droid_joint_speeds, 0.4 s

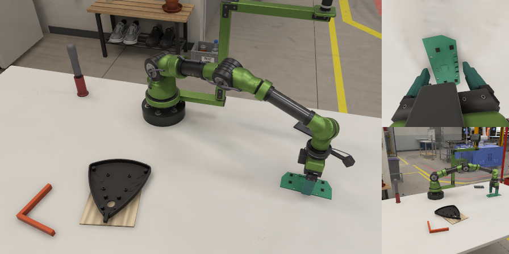R joints -59 67 21 44 -45 85 144, 238 546 24, 0 1 -100, -100 8 0, 84. Camera 1006 356 878, -72 -18 -67, -24 97 0

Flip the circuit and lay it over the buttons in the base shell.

[0.00, 0.04, 0.00, 0.00, 0.01, -0.06, 0.02, 0.11]
